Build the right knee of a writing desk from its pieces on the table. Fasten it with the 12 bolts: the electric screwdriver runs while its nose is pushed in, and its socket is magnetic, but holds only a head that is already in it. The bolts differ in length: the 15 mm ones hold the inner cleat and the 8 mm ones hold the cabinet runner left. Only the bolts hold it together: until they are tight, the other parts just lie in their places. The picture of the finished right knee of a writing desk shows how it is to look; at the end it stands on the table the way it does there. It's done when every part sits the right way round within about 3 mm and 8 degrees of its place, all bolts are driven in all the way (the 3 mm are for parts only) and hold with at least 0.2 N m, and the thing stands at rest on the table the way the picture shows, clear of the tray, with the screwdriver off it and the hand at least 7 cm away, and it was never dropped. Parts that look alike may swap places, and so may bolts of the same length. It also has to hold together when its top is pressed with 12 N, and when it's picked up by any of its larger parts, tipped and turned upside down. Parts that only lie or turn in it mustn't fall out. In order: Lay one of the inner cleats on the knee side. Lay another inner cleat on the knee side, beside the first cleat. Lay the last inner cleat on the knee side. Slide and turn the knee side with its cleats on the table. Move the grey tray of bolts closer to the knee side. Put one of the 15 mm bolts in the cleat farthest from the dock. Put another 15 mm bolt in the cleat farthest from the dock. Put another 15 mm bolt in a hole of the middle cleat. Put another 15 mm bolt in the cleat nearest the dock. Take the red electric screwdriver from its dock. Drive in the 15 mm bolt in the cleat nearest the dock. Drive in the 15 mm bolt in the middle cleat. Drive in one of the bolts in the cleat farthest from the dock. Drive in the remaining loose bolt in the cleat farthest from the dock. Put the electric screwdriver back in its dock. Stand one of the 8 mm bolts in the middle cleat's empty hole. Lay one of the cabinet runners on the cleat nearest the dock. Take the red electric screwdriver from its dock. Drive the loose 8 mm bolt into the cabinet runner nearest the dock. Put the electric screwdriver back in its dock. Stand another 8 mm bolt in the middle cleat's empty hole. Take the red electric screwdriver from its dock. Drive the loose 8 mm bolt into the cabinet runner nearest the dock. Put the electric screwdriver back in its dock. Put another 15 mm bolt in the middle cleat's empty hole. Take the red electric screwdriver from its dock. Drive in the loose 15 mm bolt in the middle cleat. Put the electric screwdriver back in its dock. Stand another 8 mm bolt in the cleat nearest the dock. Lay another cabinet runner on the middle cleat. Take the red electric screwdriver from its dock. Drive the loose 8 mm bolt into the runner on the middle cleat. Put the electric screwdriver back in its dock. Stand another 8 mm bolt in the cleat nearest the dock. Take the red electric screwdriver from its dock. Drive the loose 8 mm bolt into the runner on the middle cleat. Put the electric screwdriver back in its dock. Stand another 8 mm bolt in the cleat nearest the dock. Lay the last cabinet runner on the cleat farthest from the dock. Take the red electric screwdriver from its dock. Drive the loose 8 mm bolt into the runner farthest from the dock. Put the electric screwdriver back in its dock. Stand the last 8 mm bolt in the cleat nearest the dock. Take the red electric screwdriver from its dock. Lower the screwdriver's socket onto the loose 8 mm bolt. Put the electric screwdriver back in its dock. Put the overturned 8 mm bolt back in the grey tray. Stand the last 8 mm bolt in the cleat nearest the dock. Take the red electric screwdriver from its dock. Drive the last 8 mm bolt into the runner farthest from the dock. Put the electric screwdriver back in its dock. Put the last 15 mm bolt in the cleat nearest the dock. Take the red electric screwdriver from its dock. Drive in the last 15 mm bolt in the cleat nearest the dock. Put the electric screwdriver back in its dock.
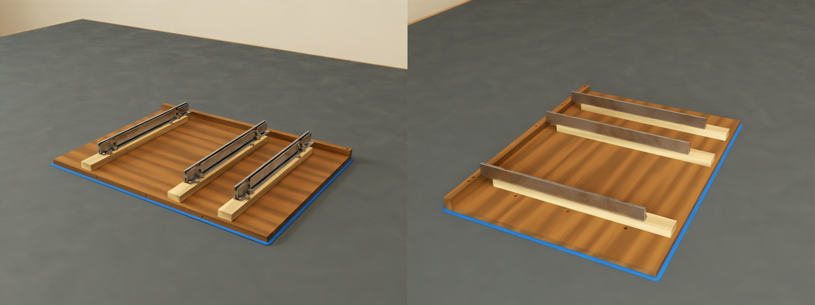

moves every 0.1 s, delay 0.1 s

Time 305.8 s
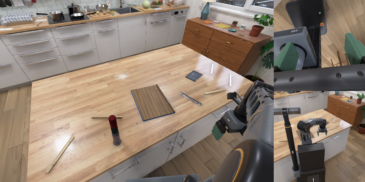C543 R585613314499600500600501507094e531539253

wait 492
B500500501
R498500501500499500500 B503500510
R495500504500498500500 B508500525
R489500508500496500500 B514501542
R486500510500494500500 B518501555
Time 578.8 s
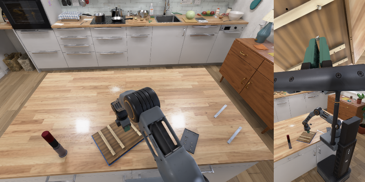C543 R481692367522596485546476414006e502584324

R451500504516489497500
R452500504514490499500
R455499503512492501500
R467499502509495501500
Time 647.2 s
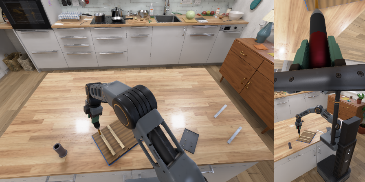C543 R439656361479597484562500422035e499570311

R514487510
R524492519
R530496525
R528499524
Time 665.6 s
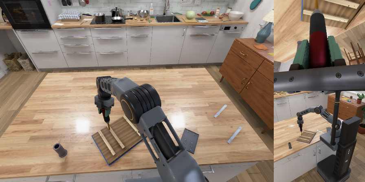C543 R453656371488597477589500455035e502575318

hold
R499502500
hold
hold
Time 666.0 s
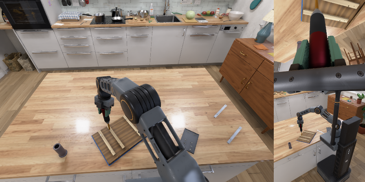C543 R453656371489597477589500455035e502575318

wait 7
R499500500
hold
R500500500
R501500501
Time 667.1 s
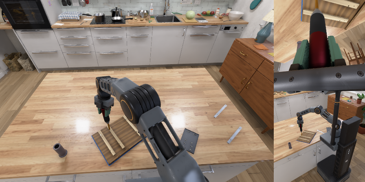C543 R453656371489597477589500455035e502575318

R501500502
R500500502
R499500501
hold
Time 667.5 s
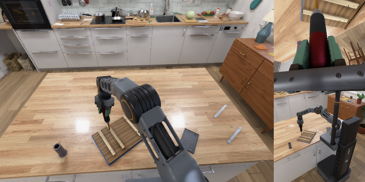C543 R453656371488596476589500455035e502575318

R498500500
R499500500
R499501499
hold
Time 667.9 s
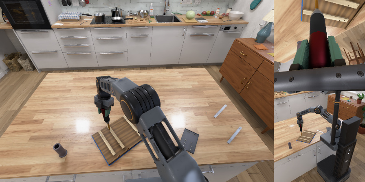C543 R453656371489597477589499455035e502575318

R500501500
hold
hold
hold
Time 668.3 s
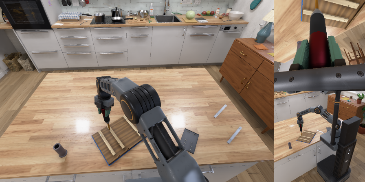C543 R453656371488597477589500455035e502575318

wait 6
R500498501
R500493501
R501491501500505501500
R501493501500510500500
R501496502500514500500
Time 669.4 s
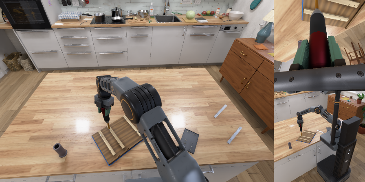C543 R453654371487597477588500452035e503574317

R501497503500517500500
R502496503500518500500
R502496503500517500500
R502497503501514500500
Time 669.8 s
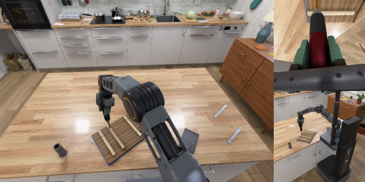C543 R453653372482597481574500433035e504571317

R502497502500510500500
R502497501500505500500
R501498501500502500500
hold
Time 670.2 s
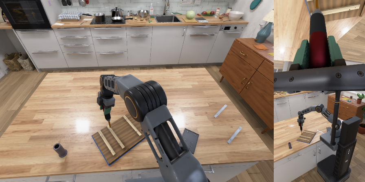C543 R454653373480597484563500422035e506570316

hold
hold
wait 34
R498499497
R497500495
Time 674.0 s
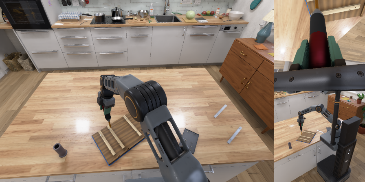C543 R454653373480597484562500422035e506570316

R497501495
R498503496
R500503498
R501502499
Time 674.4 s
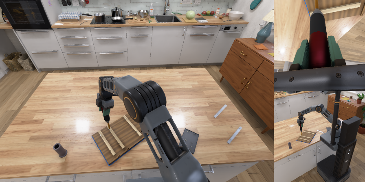C543 R452654371480597484562500422035e505569315

R501501500
hold
R500500501
hold
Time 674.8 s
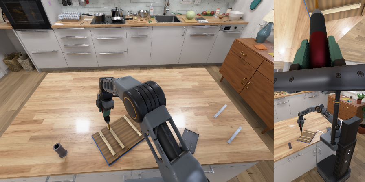C543 R453655371480597484562500422035e505570315

hold
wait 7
R500499499
R500500499
R499501499
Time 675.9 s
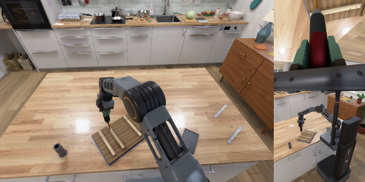C543 R452655371480597484562500422035e505570315

hold
R500500500
hold
R500500500
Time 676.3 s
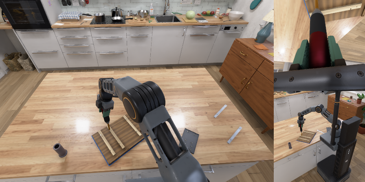C543 R452656371480597484562500422035e505570316

hold
R499500501
hold
hold
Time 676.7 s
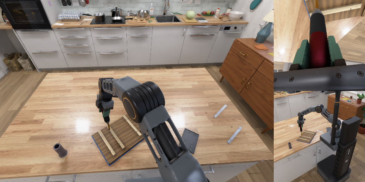C543 R452656371480597484562500422035e504571316

R500500500
R500499500
hold
hold
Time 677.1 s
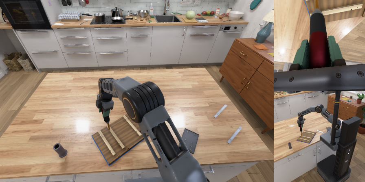C543 R452656371480597484562500422035e504571316

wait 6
R501500500
hold
R501501500
R501502500
R500503500
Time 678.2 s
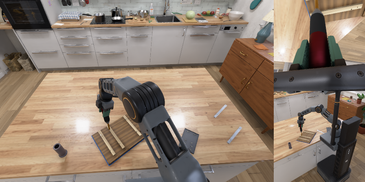C543 R452657371479597484562500422035e504571316

R500503500
hold
R500503500
hold
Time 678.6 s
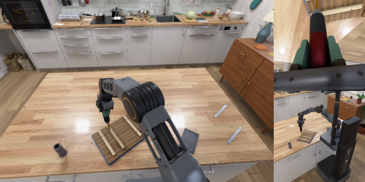C543 R452657372479597484562500422035e504571316

R500503500
hold
R500503500
hold
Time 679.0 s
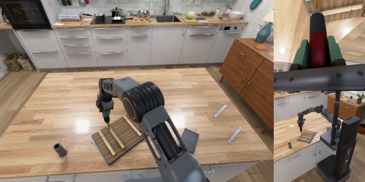C543 R452657372480597484562500422035e504571316

R500504500
hold
hold
hold
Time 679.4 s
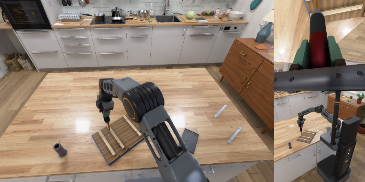C543 R452657372480597484562500422035e504572317

R500504499
hold
R501503500
hold
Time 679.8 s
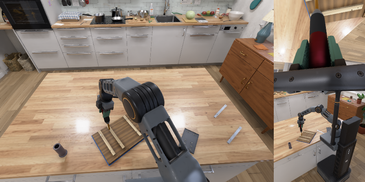C543 R452658371480597484562500422035e504571317

R500503500
hold
R500503499
R500503499
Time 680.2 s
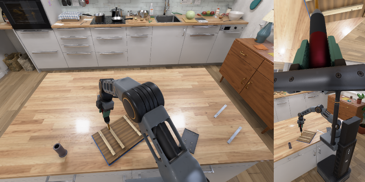C543 R452658372480597484562500422035e504572317

hold
R499504500
R500504500
hold
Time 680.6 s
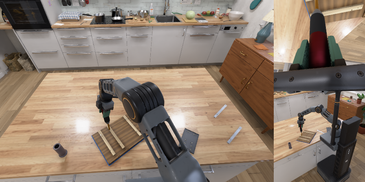C543 R452658372480597484562500422035e504572317

hold
hold
hold
hold
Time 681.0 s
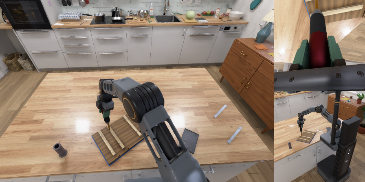C543 R452658371480597484562500422035e504572317

R500503499
hold
hold
R500503500
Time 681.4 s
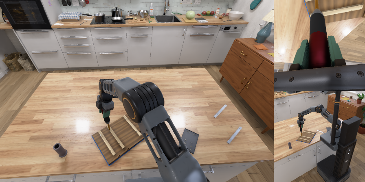C543 R452658371480597484562501422035e504571316

hold
R500504500
hold
hold
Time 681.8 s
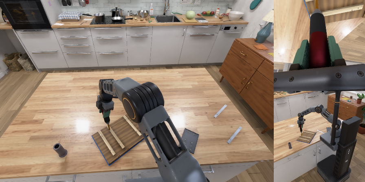C543 R452658372480597484562500422035e504572317

R500503500
hold
hold
R500503500
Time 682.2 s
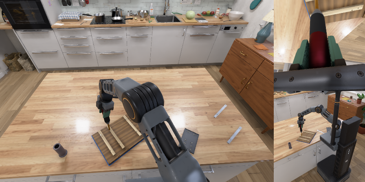C543 R452658372480597484562500422035e504572317

hold
hold
R500504499
hold
